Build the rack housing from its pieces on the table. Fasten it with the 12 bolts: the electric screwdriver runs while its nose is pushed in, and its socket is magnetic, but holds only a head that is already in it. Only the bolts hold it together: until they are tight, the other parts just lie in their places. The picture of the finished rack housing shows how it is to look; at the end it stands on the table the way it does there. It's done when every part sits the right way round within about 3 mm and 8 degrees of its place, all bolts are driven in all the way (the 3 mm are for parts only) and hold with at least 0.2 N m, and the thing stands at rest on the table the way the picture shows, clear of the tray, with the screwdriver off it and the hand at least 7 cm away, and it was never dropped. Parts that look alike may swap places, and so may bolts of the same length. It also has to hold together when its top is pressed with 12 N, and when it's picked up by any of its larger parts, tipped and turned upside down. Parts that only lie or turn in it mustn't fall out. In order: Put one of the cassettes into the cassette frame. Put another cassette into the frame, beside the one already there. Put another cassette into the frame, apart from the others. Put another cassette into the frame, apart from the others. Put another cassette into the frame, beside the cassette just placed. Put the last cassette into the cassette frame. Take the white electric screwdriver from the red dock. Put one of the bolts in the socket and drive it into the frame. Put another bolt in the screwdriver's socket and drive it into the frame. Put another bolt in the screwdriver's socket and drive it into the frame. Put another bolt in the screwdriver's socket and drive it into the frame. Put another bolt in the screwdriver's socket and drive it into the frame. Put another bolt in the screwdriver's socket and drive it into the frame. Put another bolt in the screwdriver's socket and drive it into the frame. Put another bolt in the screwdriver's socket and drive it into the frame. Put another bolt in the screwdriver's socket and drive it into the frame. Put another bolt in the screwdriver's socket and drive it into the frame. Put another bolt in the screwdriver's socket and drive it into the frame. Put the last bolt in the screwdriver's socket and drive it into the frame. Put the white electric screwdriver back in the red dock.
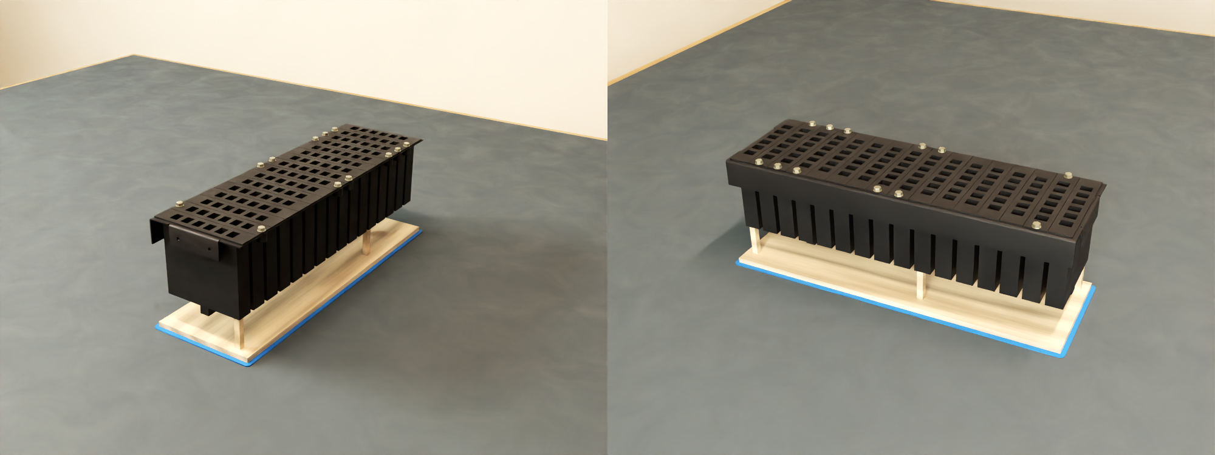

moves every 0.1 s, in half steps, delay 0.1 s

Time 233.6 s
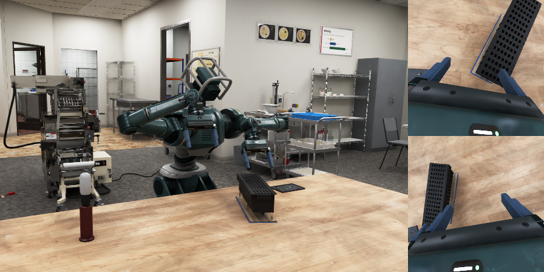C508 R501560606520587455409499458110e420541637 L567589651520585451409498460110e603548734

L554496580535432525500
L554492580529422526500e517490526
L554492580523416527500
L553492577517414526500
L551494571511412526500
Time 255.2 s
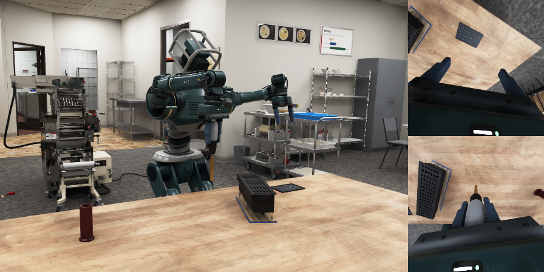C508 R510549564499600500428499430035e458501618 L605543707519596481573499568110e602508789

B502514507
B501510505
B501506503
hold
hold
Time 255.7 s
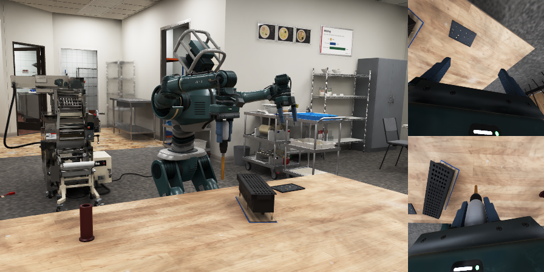C508 R519548569499600500430499429035e467501622 L610543714519596482572499570110e606508797

hold
hold
hold
hold
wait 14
L500500500500500500490
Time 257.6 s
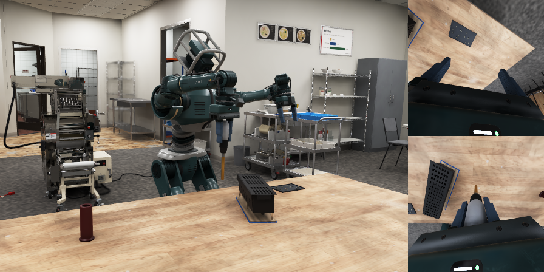C508 R519549568499600500430499429035e467501622 L610543713519596482572499570110e606508797

L499510496502502500500
L497524490502504502500
L495544479503506504500
L494564469507508507500
L491578463509512507500
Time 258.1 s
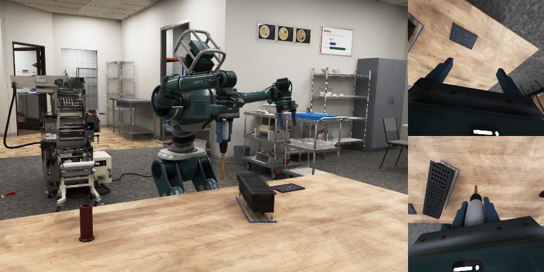C508 R519548568499600500430499429035e467501622 L609550710516597484574499567100e607509794

L491584461509512507500
L491584461509512507500
L491584461509512507500e505522446
L491584459509512507500
L493586459509512507500
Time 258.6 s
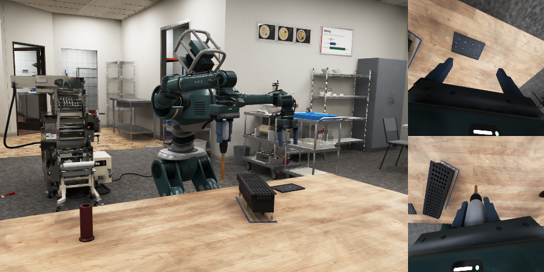C508 R519548568499600500430499429035e467501622 L607574699507599492581499558100e610516780

L493584461509512507500
L493578463509512505500
L494560471508510503500
L494538481504506502500
L497518492
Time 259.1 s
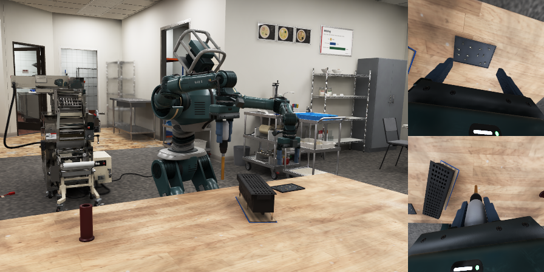C508 R519549568499600500430499429035e467501622 L605594689501600500587499549100e609525764

L500506498
Le500492498
hold
hold
hold
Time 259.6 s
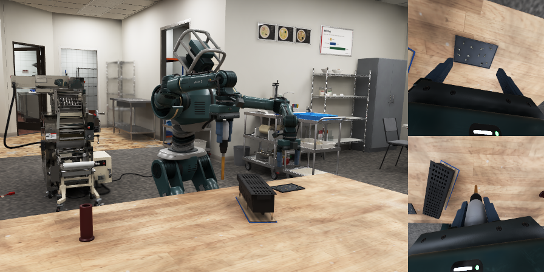C508 R519549568499600500430499429035e467501622 L605595688501600500587499549100e608525763

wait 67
L500500500500500500460
L498506500500492500460
L498512502500482500460
L496524501500462500460
L494536501500442500460
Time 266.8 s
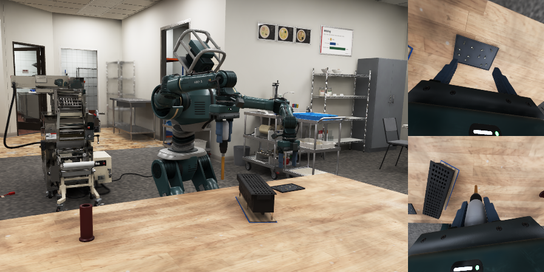C508 R519549568499600500430499429035e467501622 L604597688501600500582499558076e608526762

L492544503500430500460
L492548503500424500460e496522498
L492550503500426500460
L494548501498430500464
L494544501498446500500
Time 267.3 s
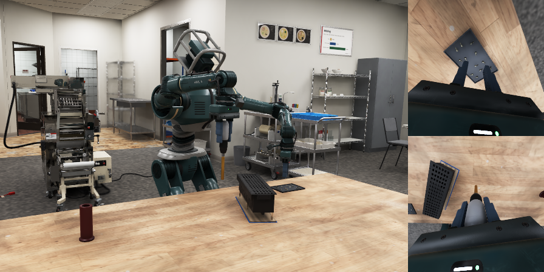C508 R519549568499600500430499429035e467501622 L603610689500600501528499596031e607533761

L494538501500466500500
L498526502500484500500
L500516502
L500508500
hold
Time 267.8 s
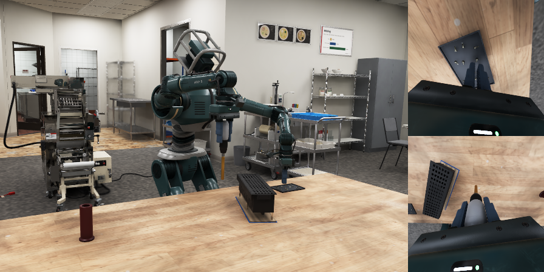C508 R519549568499600500430499429035e467501622 L602618689500600501506499600007e606538761

hold
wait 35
L502504500
L502508500
L500514500500498500500
L500516500e499502492
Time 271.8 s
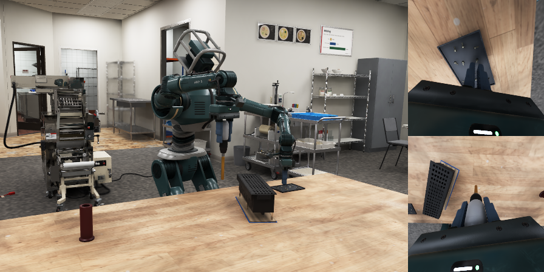C508 R519549568499600500430499429035e467501622 L602619689500600501506499600007e606538760

L500514500
L500510498500500500500
L500508500
L500504502
L500502502
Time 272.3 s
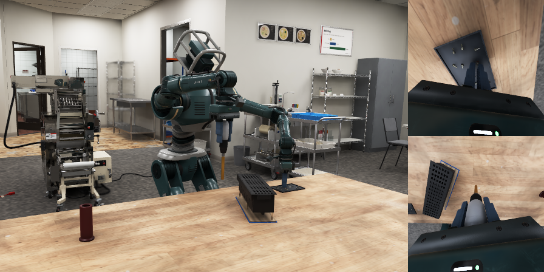C508 R519549568499600500430499429035e467502622 L602622689500600501505499600007e605539759

hold
L500502500500500500497
hold
hold
hold
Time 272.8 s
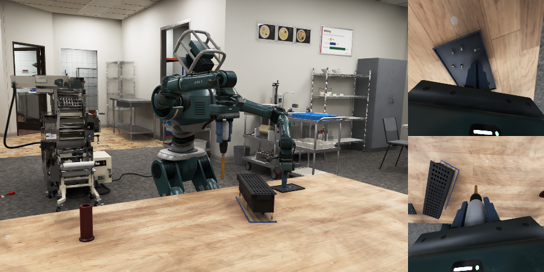C508 R519549568499600500430499429035e467502622 L602623689500600501505499600002e605540759

hold
hold
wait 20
R501498504 L500498500
R510498513 L498492500500498502500
R523496527 L497482496499496506500
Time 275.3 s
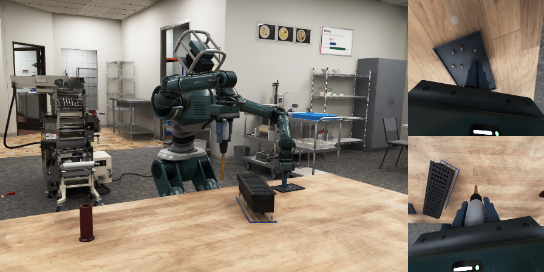C508 R519549569499600500430499429035e467502622 L602623689500600501505499600002e605540759

R538496547 L492474487500488518500
R550496563 L485468476500478532500
R557496572e507486505 L474466464496470546500
R561496574 L469464456493462558500
R563496577 L470462450488460561500
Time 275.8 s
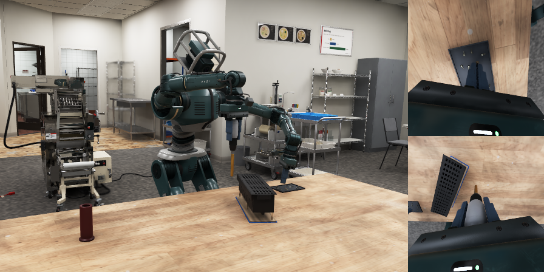C508 R530548582499600499430499429035e467499623 L599615684477597498489500599002e605540758

R565496577 L473462446484460558500
R565496577e535486513 L475460444479460556500
R563494577 L477458445473460555500
R559494574 L479456447469460552500
R559498572 L481458447467460550500
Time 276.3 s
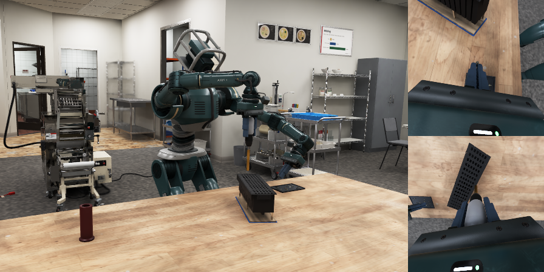C508 R547547603499600499430499429035e475496626 L591604669436568465453501588002e601549758

R563498573e549492525 L485458448466462546500
R565496575 L490460454467466538500
R563496575 L492468465472474527500
R561498574 L493480477482484518500e489524511
R563496573e557494542 L496492487491492509500
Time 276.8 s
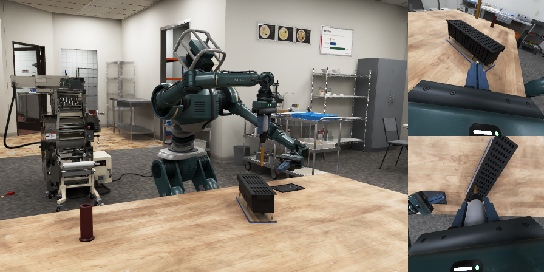C508 R564547624499600499430499429035e489496633 L588594656434526429427501568002e596562764

R563492575 L499500496
R561492574 L498500500
R559500574
R556502568
R547506558
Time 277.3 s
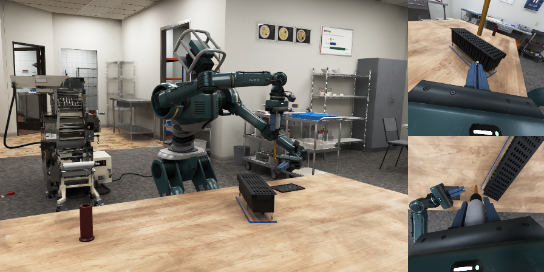C508 R581546645499600499430499429035e506496646 L587593655436521426424500565002e595563764

R529514538
R516520520e512506516
R505518507
R502512502
R500508498
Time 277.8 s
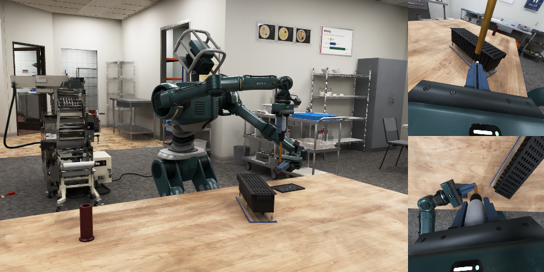C508 R588551654499600499430499429035e513499654 L587593655436521426424500565002e595563764

hold
hold
R498498500
hold
R500498500
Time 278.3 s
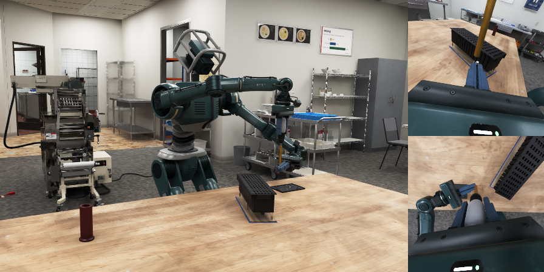C508 R588552654499600499430499429035e513499653 L587593655436521426424500565002e595563764

hold
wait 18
R500500502
R498502504
R498506504
R497508506
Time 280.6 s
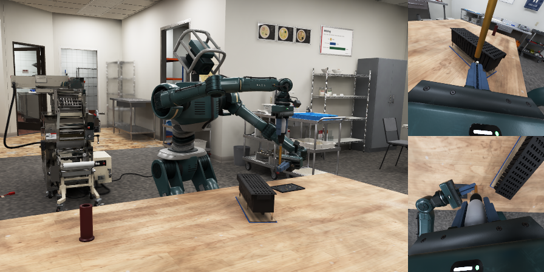C508 R588553654499600499430499429035e513500653 L587593655436521426424500565002e595563764

R497508506
R498506504
R499504504
R500504502
R500506500
